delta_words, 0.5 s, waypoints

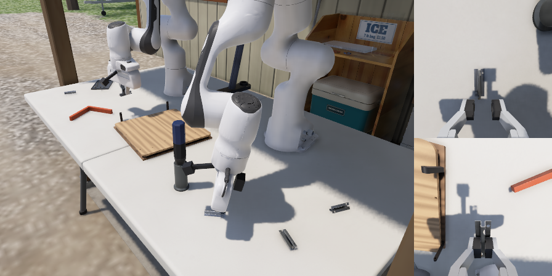R -360 473 1289, 0 100 1, -73 -1 68, 5. L 31 529 642, -20 98 4, 13 -1 99, 22. Camera 587, 0 48 88, 100 0 0

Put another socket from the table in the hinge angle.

R right 168 up 4 near 97 cw 6 close 5 L left 4 down 3 near 8 tipaway 0
